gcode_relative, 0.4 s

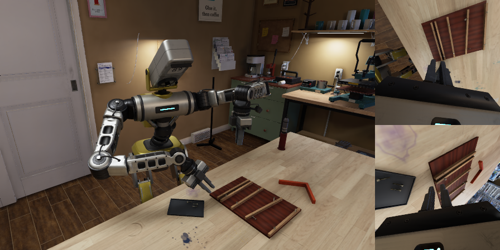R 406 80 73, 22 61 -76, -26 79 56, 15. L 387 223 258, 0 0 -100, 97 -26 0, 11. Base. Camera 1121 -346 679, -85 38 -36, 41 91 0

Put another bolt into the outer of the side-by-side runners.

T1 G91 G1 X-12.8 Y-47.6 Z-4.0 A0.0 B29.9 C-28.5 S18.0
